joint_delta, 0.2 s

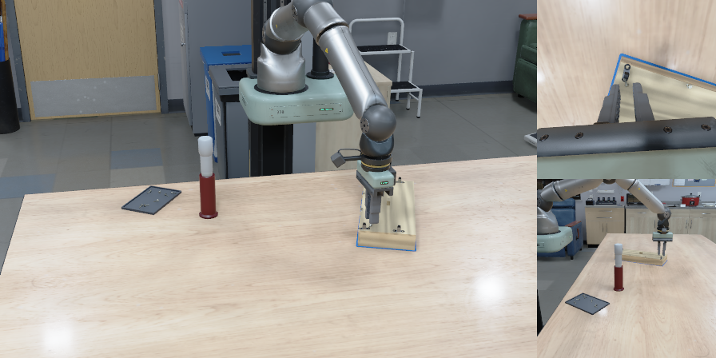R joints 1 64 15 67 -18 51 105, 688 77 72, -1 0 -100, -100 -4 1, 16. Torso joints 570. Base. Camera 2040 -420 771, -90 17 -39, 19 98 0

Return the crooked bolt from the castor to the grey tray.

R505501510504487499450500
